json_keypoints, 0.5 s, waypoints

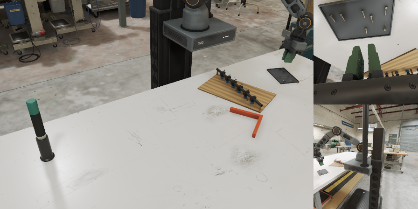R 507 223 102, -10 -16 -98, 94 -33 -5, 12. Base. Camera 1317 -970 732, -71 41 -57, 50 86 -1
{"arm": {"points": [519.4, 242.1, 219.4, 492.0, 228.6, 102.3, 522.1, 218.1, 100.8]}, "base": [0.0, 0.0, 0.000]}

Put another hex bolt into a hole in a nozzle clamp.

{"arm": {"points": [518.8, 259.2, 129.9, 484.0, 212.1, 23.9, 514.0, 201.2, 23.7]}}
